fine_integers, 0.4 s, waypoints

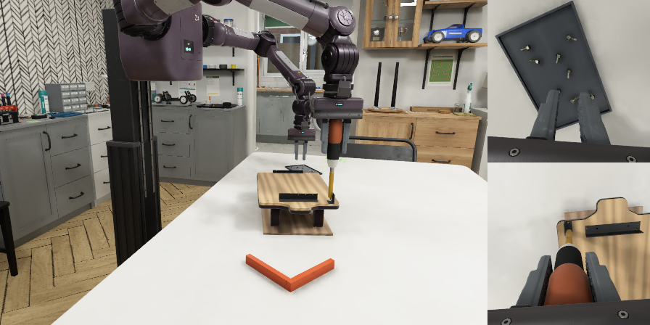R 613 -254 221, 0 -1 -100, -96 -26 0, 35. L 468 324 58, 0 0 -100, -99 -15 0, 20. Base. Camera 633 -1108 395, -27 93 -25, 96 28 1
61342,-25365,22100,24913,-19030,121,3453,46766,32432,5766,23794,-20466,-8,1967,0,0,0

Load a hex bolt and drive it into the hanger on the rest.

61313,-25359,21884,24943,-19011,154,45,46757,32425,5775,23795,-20467,-7,1967,3,-11,0
